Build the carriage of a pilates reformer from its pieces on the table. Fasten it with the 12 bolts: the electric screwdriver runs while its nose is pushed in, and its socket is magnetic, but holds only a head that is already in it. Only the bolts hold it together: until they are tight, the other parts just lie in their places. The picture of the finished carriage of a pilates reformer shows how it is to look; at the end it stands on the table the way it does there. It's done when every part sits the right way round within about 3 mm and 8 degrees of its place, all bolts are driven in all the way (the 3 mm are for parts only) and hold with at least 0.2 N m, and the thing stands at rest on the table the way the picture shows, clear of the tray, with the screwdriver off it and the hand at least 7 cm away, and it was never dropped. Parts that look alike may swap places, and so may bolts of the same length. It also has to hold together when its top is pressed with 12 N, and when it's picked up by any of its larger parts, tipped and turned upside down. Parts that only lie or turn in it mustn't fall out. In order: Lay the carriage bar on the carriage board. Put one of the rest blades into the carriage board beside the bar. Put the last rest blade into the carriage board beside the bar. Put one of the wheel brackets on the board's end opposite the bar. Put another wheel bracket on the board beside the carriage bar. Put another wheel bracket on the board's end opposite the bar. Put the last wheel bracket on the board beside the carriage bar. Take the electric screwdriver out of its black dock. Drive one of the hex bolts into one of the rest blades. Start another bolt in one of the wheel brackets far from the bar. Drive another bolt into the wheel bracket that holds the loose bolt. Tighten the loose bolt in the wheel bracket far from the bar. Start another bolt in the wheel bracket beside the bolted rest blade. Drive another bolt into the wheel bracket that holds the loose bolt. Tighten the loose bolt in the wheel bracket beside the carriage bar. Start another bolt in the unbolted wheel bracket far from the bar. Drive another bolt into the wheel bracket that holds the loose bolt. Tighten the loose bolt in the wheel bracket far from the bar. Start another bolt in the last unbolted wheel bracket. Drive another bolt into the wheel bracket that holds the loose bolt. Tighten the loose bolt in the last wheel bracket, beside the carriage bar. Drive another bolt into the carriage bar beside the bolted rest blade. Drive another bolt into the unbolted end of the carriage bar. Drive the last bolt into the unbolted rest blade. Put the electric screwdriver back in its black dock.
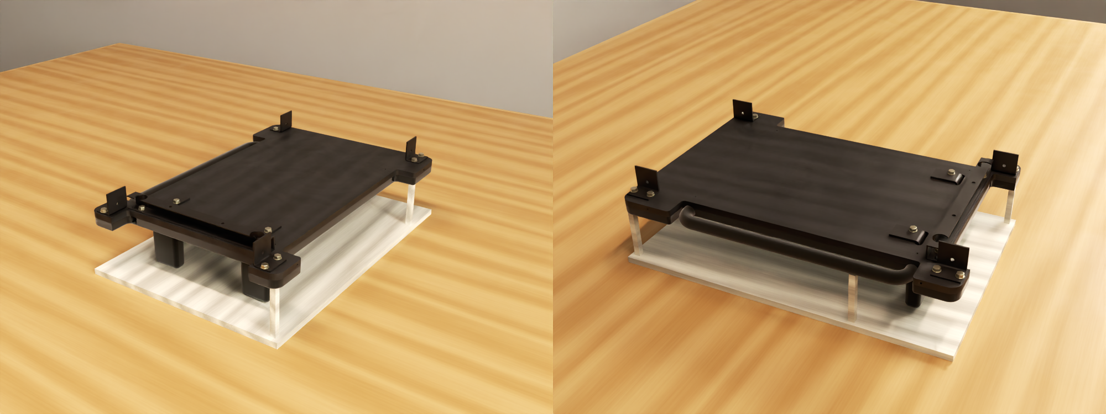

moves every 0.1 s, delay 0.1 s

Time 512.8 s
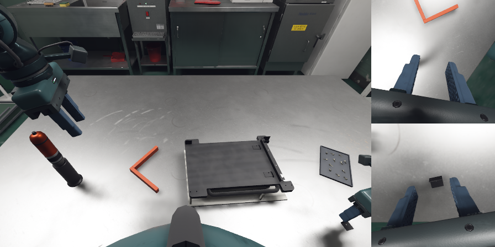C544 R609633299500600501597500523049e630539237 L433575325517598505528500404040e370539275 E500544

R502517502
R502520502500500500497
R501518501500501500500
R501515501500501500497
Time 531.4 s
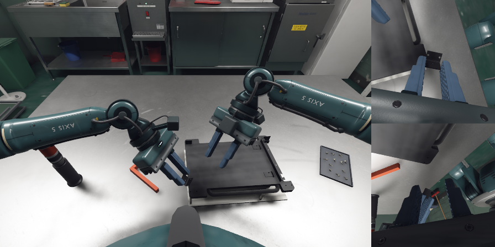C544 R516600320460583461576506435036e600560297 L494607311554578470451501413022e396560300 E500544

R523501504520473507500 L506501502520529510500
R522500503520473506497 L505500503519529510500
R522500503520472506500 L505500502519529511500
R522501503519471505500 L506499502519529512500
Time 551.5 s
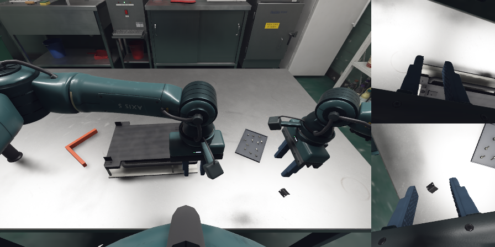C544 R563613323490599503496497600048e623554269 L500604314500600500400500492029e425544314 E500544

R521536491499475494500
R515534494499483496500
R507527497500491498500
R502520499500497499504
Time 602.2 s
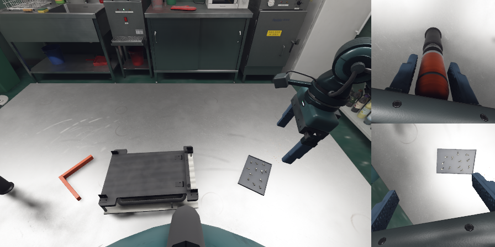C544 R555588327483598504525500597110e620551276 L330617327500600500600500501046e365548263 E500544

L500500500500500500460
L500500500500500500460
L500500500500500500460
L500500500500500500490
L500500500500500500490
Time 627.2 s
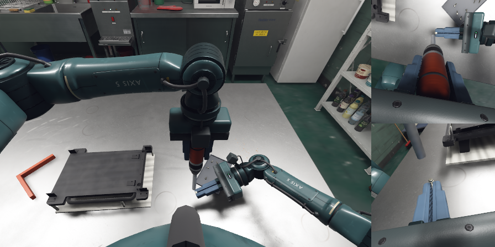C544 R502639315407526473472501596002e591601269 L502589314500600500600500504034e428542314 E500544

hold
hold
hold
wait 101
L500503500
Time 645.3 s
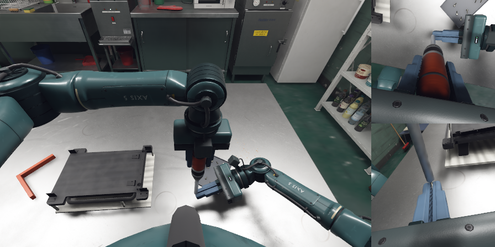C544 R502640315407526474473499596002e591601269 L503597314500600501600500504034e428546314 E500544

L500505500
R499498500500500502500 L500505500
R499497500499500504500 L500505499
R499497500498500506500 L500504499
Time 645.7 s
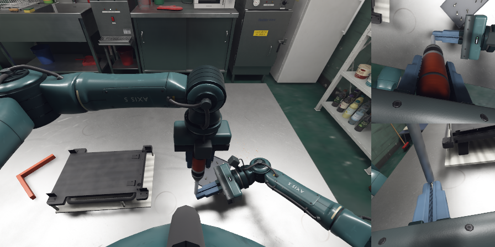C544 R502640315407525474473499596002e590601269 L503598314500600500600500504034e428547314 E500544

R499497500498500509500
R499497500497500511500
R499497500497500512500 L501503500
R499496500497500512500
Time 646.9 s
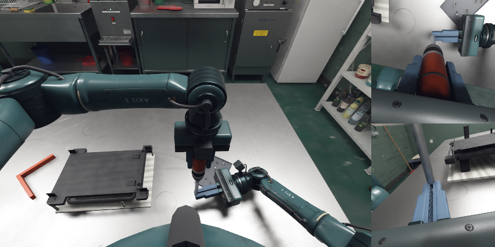C544 R501639315404500474474499596003e583606268 L503598314500600501600500504034e428546314 E500544

L500498500
R501500500500500501507 L500499500
hold
R500500500
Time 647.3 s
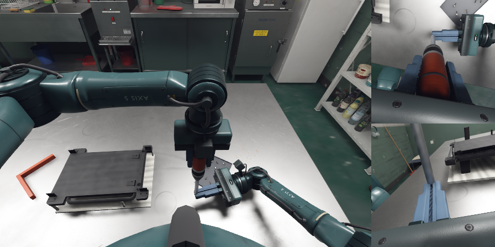C544 R501638315404499473473499596002e583606268 L503597314500600501600500504034e428546314 E500544

hold
hold
hold
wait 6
R500500500500500500515
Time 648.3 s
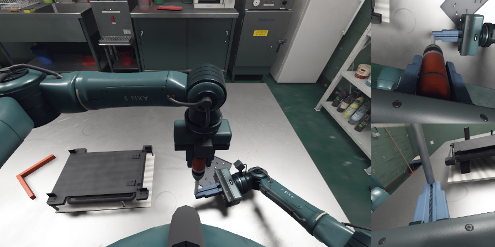C544 R501638315404499473473499596002e583606268 L503597314500600501600500504034e428546314 E500544

R500500500500500500510
hold
hold
hold
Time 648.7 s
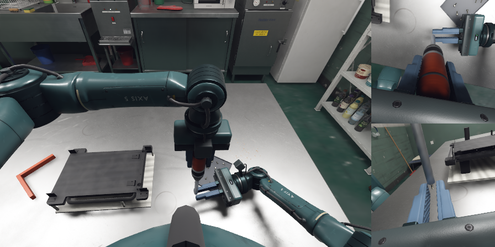C544 R501638315404499473473499596012e583606268 L503597314500600500600500504034e428546314 E500544

hold
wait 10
R502500500 L500498500
R510500502500499499500 L498492501
R517499501501498498500 L493487505
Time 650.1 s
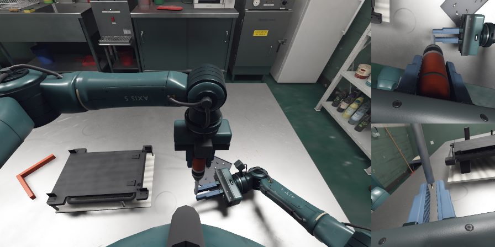C544 R503639315404500473473499596012e583605268 L502596314500600500600500504034e428546314 E500544

R521490490506492493500 L481488514
R522481477511486487500 L470493522
R521477471516481482500 L462495527
R520478472518477480503 L459495529
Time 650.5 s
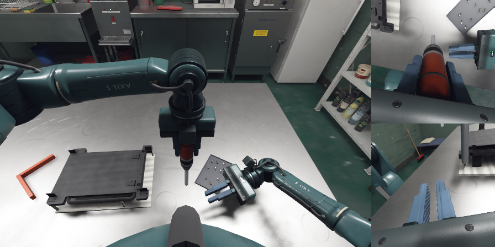C544 R512632308412521458455491589012e596598268 L491593323500600500600500504034e417544312 E500544

R517483481518477479500 L459495530
R514489493519478478497 L460495530
R510496506521481477497 L461494529
R507502518523485476500 L461494528
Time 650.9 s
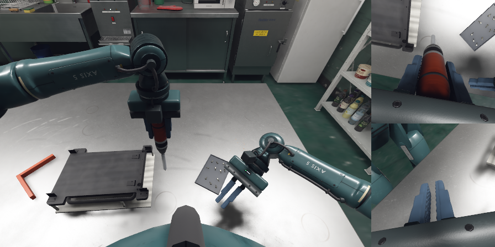C544 R518628304441561446427488567011e601587277 L473591335500600500600500504034e405543307 E500544

R504507527524489476500 L461495528
R501511534525493476497 L461495528
R496517542525497477500 L463495528
R493521549524498478500 L467497525
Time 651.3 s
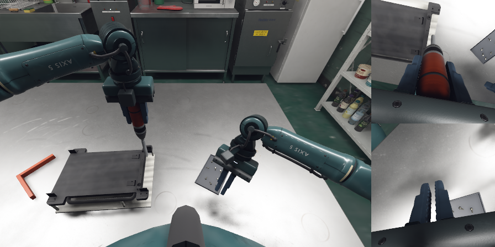C544 R519633318474592470416494554007e593582290 L457589347500600500600500504034e397542303 E500544

R492524552523499480500 L479504515
R493524548520499483500 L491509506
R494526536516500488500 L498506501
R496527524511500492500 L500501500
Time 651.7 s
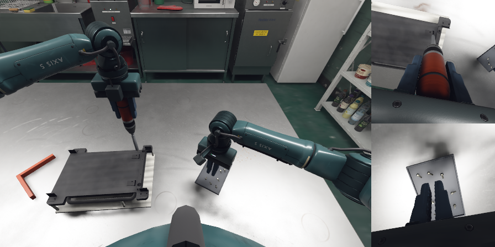C544 R516643338499600498415500552007e580581298 L451592352500600500600500504034e395543302 E500544

R497524511
R498519503
R500511500
R500504499
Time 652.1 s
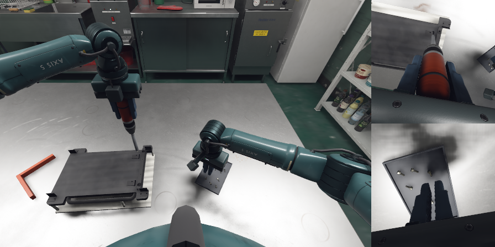C544 R515651341502600502415501552007e576584299 L451592352500600500600500504034e395543302 E500544

hold
hold
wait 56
R500504500 L497502501
R500509499500499500500 L492506502
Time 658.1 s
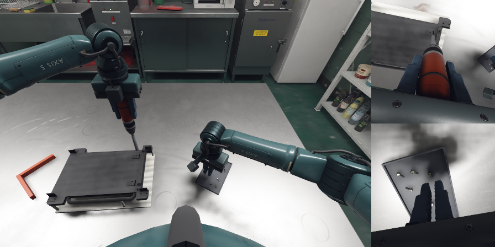C544 R515652341502600502415500552007e576584298 L451592352500600500600500504034e395544302 E500544

R500510498 L492510502
R500508499501499500500 L496511500
R500507499 L499509499
R500506499 L500507500
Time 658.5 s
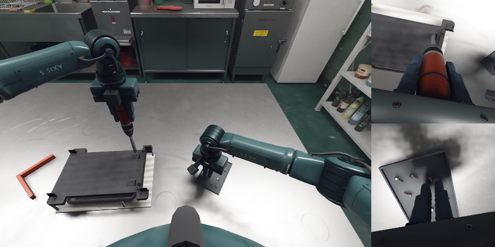C544 R515656341502600503414500551007e575585298 L448597352500600500600500504034e394546301 E500544

R499504500 L500505500
R500504500 L500504500
R500503500 L500503500
hold
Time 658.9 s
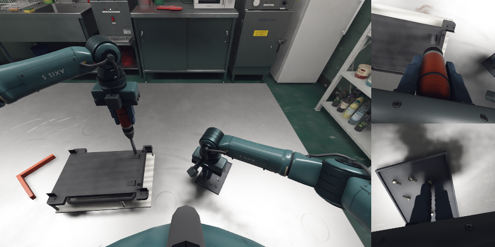C544 R515657341502600503414500551007e575586298 L448598352500600500600500504034e394546301 E500544

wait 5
L500502500
L500500500
L500499500
L500500499
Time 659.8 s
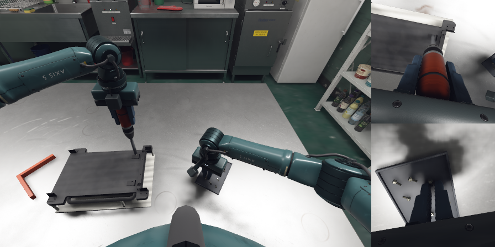C544 R514657341502600503414500551007e575586298 L448598352500600500600500504034e394546301 E500544

hold
L501500499
L501500499e500496500
Re498503497
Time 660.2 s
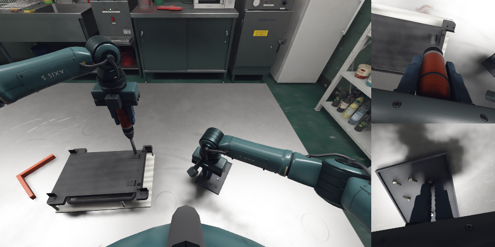C544 R515657341502600503414500551007e575586298 L448598352500600501600500504034e394546301 E500544

hold
hold
L500498501
hold
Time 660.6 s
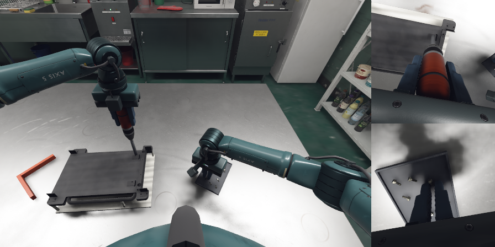C544 R515658341502600503414500551007e574587297 L448599352500600500600500504034e394546301 E500544

L500499501
L500500501
hold
hold
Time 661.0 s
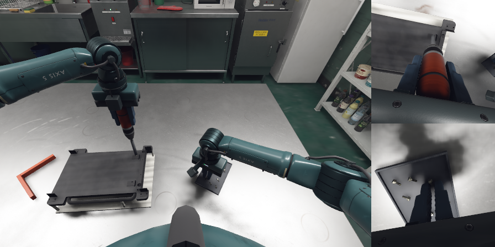C544 R515658341502600503414500551007e574587297 L448599352500600500600500504034e394546301 E500544

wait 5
L500500500
L500501500
hold
hold
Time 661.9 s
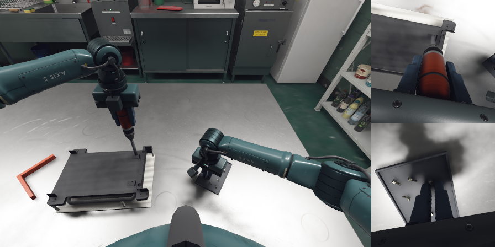C544 R515658341502600503414500551007e574587297 L448600352500600500600500504034e394546301 E500544

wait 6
L500500499
L501501499
hold
hold
hold
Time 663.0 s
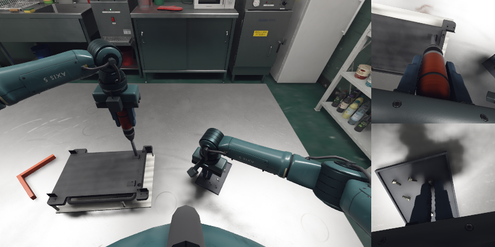C544 R515658341502600503414500551007e574587297 L448600352499600501600500504034e394546301 E500544

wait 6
L500500500
L499500499
hold
L499500500
hold
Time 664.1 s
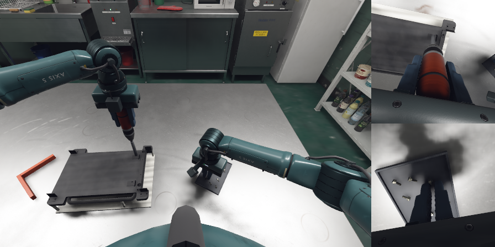C544 R515658341502600503414500551007e574587297 L448600352500600501600500504034e394547301 E500544

L500500501
L501500501
hold
L501500500
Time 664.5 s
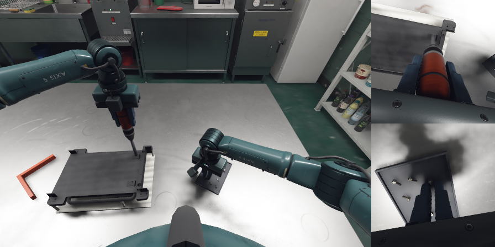C544 R515658341502600503414500551007e574587297 L448600352500600500600500504034e394547301 E500544

L501500499
hold
L500500499
L499500500
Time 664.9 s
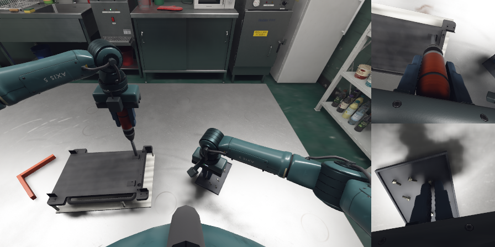C544 R515658341502600503414500551007e574587297 L448600352499600501600501504034e394546301 E500544

L498499500
hold
L499500501
L500500501
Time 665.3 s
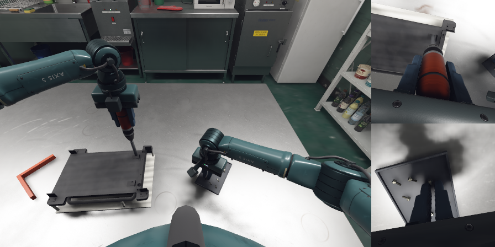C544 R515658341502600503414500551007e574587297 L448600352500600500600500504034e394547301 E500544

L501499501
L502499500
hold
L501499499
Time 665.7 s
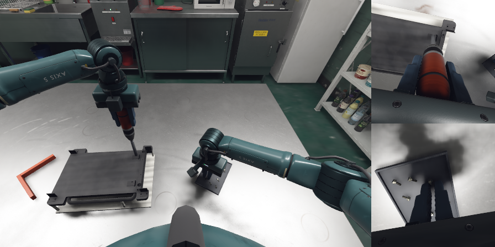C544 R515658341502600503414500551007e574587297 L448600352499600500600501504034e394546301 E500544

hold
L500499500
hold
hold
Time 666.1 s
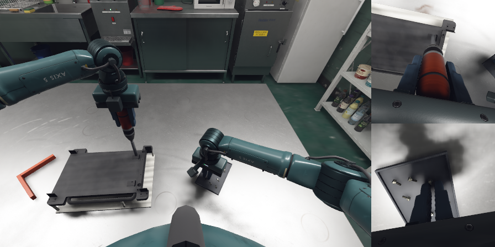C544 R515658341502600503414500551007e574587297 L448600352500600500600500504034e394547301 E500544

hold
hold
hold
hold
hold
L500500500
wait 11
L501501500
hold
hold
L500501501
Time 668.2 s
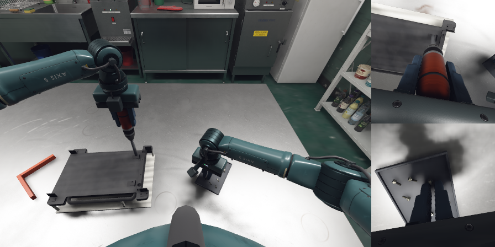C544 R515658341502600503414500551007e574587297 L448600352499600500600501504034e394547301 E500544

hold
L499501501
L499501500
hold
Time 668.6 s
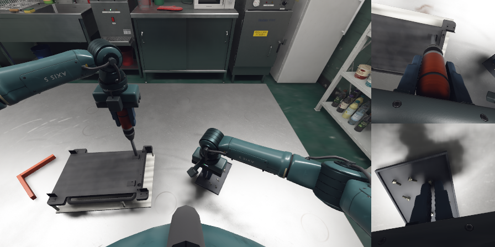C544 R514658341502600503414500551007e574587297 L448600352500600500600500504034e394547301 E500544

L500501499
hold
L501500500
hold
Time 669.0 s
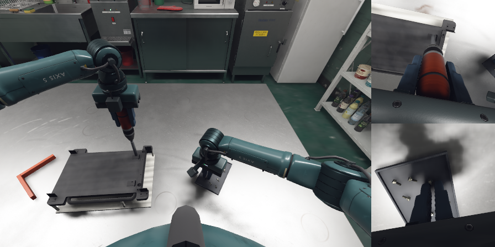C544 R515658341502600503414500551007e574587297 L448600352500600501600500504034e394547301 E500544

L501500501
hold
L500500501
L499500501500500499500
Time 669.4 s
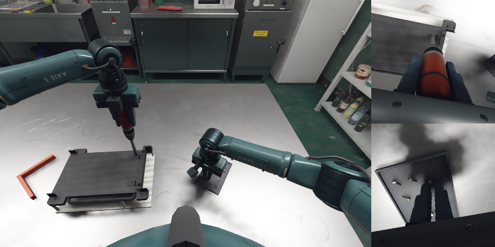C544 R515658341502600503414500551007e574587297 L448600352499600500600501504034e394547301 E500544

hold
L499501500
hold
hold
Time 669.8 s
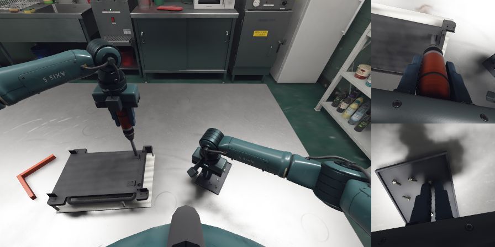C544 R514658341502600503414500551007e574587297 L448600352500600500600500504034e394547301 E500544

L500501500
hold
hold
L500501500
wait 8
R500502499500500500497
L500502500
R500502500 L500503500
